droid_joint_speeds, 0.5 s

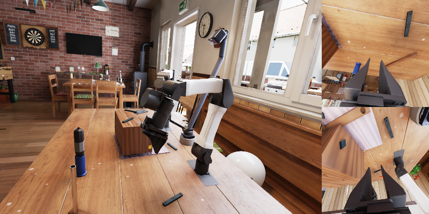R joints 64 4 89 59 79 -19, 200 36 177, 2 49 -87, -100 6 2, 28. L joints -11 -15 110 65 85 -12, 304 339 158, 37 -3 -93, 5 100 -1, 28. Camera 474 923 483, -28 -93 -24, -96 27 7

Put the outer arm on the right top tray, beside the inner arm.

[0.22, -0.17, 0.84, -0.59, -0.10, -0.24, 0.62, 0.04, 0.01, -0.05, 0.10, 0.02, 0.01, 0.62]
